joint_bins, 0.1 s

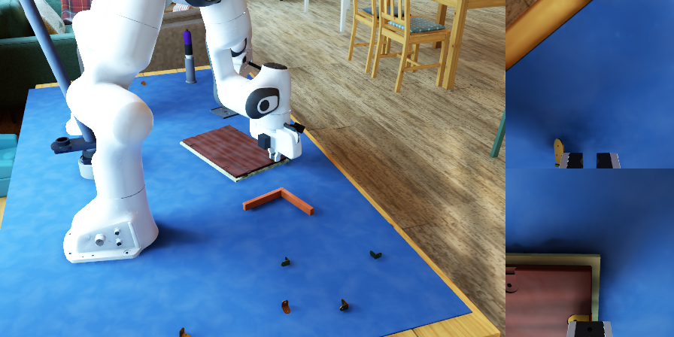R joints 24 27 1 135 2 18 4, 517 -142 34, 0 2 -100, 34 -94 -2, 0. L joints -15 34 -1 122 1 24 -51, 604 511 27, 0 0 -100, -58 -82 0, 10. Camera 60 -1442 758, 25 84 -49, 96 -29 -2

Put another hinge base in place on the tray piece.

127 128 129 129 128 125 128 1 127 128 128 127 128 129 127 32
